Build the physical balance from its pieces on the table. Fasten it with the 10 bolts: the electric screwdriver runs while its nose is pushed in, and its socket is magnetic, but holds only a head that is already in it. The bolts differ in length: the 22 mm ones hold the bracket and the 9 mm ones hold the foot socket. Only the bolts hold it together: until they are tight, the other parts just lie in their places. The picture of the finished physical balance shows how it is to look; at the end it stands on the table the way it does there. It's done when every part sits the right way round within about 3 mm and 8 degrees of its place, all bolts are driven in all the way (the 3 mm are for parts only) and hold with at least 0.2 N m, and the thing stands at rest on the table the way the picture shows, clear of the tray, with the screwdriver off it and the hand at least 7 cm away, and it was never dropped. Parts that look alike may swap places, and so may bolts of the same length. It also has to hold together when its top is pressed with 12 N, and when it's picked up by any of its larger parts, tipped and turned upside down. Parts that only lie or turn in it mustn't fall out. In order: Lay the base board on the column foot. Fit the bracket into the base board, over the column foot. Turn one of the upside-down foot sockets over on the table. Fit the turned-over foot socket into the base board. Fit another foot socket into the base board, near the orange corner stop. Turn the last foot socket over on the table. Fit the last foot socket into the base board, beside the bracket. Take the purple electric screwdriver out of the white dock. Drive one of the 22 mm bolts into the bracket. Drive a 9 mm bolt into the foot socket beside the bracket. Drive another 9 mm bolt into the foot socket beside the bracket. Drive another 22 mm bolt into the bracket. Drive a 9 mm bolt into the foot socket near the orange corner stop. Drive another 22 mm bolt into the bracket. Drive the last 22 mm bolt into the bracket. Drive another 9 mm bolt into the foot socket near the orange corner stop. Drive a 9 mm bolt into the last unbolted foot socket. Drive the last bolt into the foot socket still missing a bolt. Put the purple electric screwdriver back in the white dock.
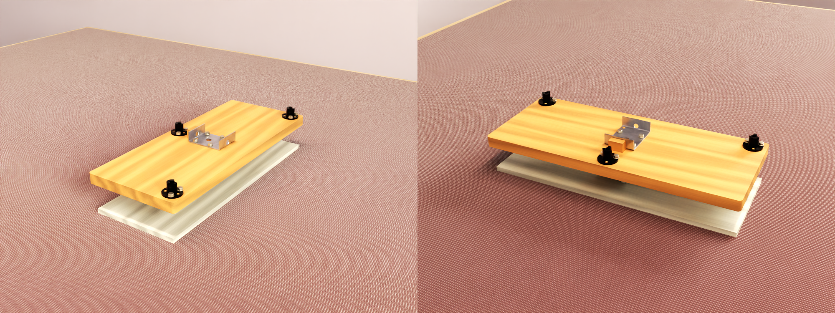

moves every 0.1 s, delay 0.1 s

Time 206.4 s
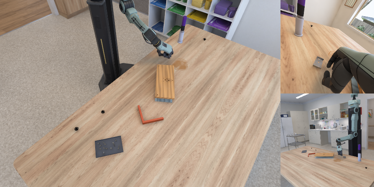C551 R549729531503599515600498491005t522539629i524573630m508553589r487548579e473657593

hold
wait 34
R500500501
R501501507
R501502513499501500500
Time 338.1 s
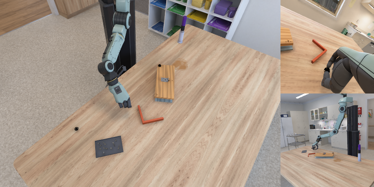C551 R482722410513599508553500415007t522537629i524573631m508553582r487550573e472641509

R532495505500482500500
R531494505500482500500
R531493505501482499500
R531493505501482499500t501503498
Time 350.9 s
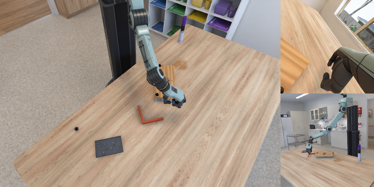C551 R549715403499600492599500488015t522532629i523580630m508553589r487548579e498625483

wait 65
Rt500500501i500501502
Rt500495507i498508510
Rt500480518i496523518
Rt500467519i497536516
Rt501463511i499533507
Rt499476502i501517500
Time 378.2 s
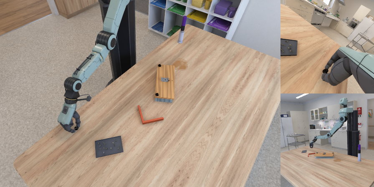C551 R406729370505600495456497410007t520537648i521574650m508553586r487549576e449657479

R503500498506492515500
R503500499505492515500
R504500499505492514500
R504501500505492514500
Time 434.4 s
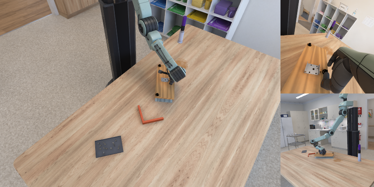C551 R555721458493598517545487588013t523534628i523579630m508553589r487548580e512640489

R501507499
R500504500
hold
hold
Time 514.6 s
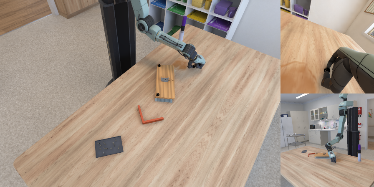C551 R602733503495599514596500530007t522537629i524573631m508553582r487549573e508658528

R485485482500491500500
R481486478500489500500
R477488473500487500500
R472490469501485501500
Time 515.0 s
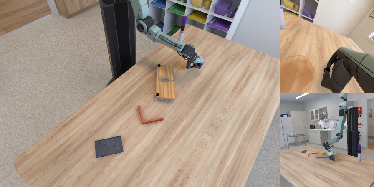C551 R595726494495599513590499543007t522537629i524573631m508553582r487549573e508657523

R471490465501484501500
R472490464500483501500
R473491466500483501500
R473492467500484501500
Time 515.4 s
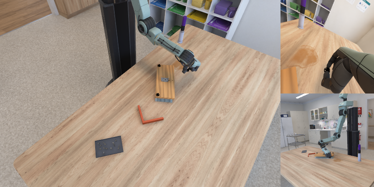C551 R583722479492599512577499564007t522537629i524573631m508553582r487549573e511652511

R472491468500484501500
R472491469500484502500
R474493470500484502500
R476495472500486501500
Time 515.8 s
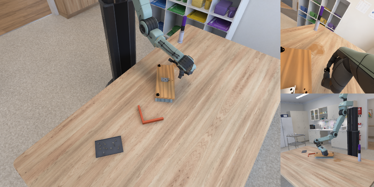C551 R571718465490599509560499580007t522537629i524573631m508553582r487549573e514645499

R479498477500489501500
R484501483500491501500
R492501491
R498500498
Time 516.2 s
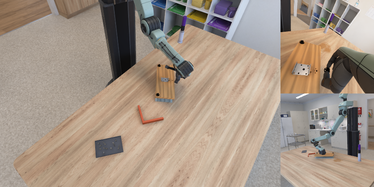C551 R563718456488599508546498589007t522537629i524573631m508553582r487549573e516640492

hold
hold
hold
Rt501502500
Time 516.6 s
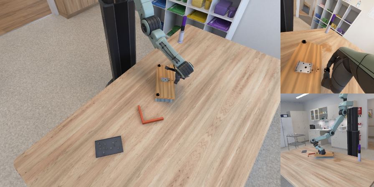C551 R562718456488599508546499589007t522537629i524573631m508553582r487549573e516640492

hold
hold
Ri501497499
hold
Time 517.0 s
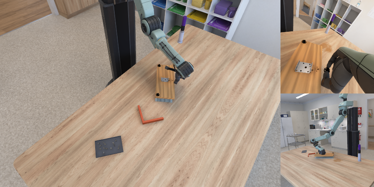C551 R563718456488599508546499589007t523537629i524573631m508553582r487549573e516640492

hold
Rt500503499
hold
hold
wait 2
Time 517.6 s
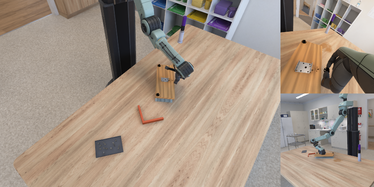C551 R563718456488599508546499589007t523536629i524573631m508553582r487549573e516640492

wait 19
Rt500503498
hold
hold
hold
hold
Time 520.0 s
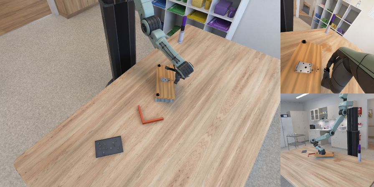C551 R563718456488599508546499589007t523536629i524573631m508553582r487549573e516640492

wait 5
R495501503
R488503507500499500500
R485505508
R487506507
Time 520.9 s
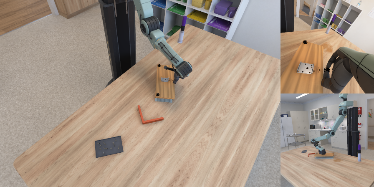C551 R559719457488599508545499589007t523536629i524573631m508553582r487549573e512644495

R492507504
R496508502
R498506501
hold
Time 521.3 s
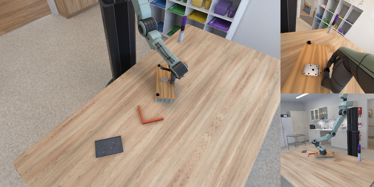C551 R556722459488599508546499589007t523536629i524573631m508553582r487549573e511645497

hold
hold
hold
Ri500497499
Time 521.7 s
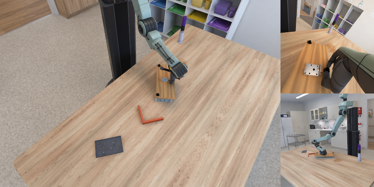C551 R556722459488599508546499589007t523536629i524573631m508553582r487549573e511645497

hold
hold
hold
hold
hold
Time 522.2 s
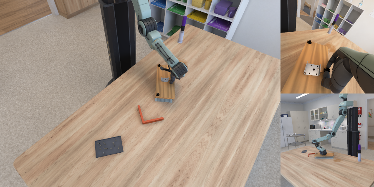C551 R556722459488599508545499589007t523536629i524573631m508553582r487549573e511645497

hold
hold
Rt500502499
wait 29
Ri501497498
R500501500t500502500
R500503500e500505500
R500505499
Rt500503499
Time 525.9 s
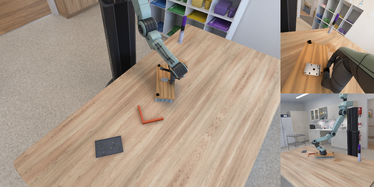C551 R556723459488599508545499589007t523536629i525572630m508553582r487549573e511646496

R500501500
hold
hold
Rt500502499
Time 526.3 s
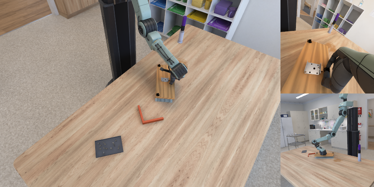C551 R556724459488599508546499589004t523538629i525570629m508553582r487549573e511646496

hold
hold
Ri500499501
hold
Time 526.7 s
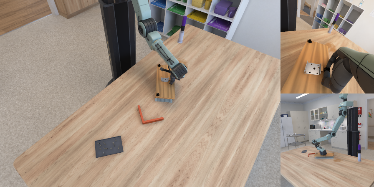C551 R556724459488599508545499589003t523539628i525570629m508553582r487549573e511646496

Rt500501500
Rt500502500i500499500
hold
Ri500499500
